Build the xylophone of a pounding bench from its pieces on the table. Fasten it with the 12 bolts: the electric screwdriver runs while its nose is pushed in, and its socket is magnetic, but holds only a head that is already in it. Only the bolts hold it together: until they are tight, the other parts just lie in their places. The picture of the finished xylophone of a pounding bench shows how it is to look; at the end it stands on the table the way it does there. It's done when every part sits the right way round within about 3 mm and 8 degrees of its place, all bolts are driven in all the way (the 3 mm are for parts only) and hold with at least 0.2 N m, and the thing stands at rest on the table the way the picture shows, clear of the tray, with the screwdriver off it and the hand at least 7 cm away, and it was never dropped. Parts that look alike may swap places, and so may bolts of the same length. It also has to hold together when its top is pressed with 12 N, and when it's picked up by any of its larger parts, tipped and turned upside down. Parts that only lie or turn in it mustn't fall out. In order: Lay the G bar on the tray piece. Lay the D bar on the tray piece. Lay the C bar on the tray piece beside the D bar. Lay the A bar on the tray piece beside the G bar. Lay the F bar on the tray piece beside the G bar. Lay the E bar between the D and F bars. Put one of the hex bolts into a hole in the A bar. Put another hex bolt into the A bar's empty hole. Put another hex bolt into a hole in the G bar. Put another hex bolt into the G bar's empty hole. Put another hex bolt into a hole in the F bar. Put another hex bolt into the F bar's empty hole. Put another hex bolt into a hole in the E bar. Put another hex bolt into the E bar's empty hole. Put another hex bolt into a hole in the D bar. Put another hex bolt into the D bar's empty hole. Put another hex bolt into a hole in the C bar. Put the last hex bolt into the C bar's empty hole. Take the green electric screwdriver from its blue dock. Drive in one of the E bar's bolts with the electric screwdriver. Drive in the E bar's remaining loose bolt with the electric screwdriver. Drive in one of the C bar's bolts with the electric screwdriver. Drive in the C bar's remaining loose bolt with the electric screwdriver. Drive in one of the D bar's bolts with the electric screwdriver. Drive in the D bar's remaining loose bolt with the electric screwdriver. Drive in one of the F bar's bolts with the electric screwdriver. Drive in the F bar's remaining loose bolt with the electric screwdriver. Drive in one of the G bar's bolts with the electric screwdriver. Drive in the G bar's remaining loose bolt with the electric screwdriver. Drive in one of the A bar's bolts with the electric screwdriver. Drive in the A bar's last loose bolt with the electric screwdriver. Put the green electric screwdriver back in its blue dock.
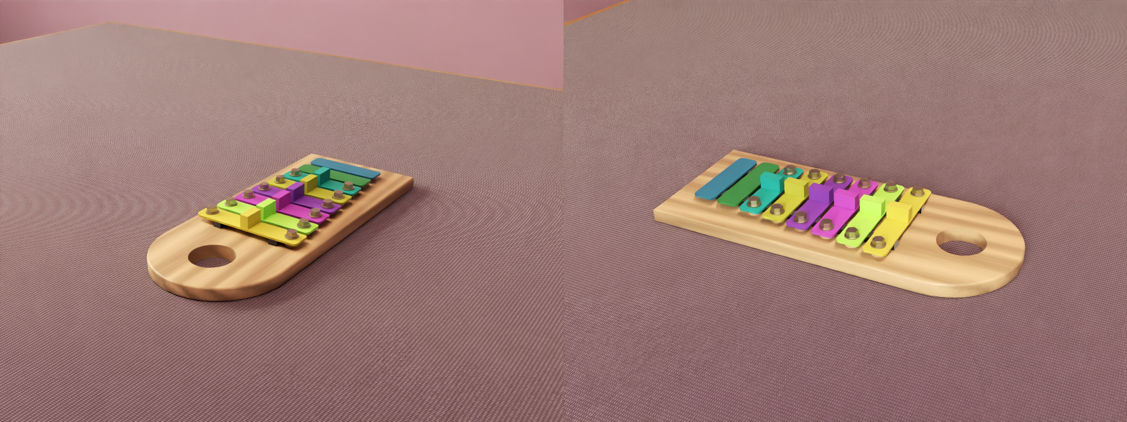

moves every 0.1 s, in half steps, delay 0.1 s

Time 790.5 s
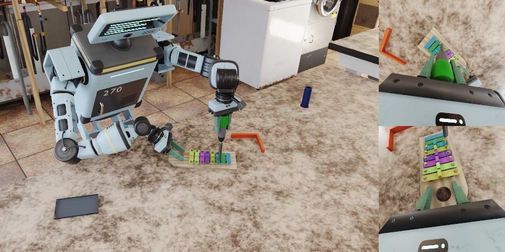C531 R498718555577563496495500400047e383704540 L535677545501600500412501452037e527642618

L486502498507524493500
L486502498507522493500
L490502498505514497500
L496504499
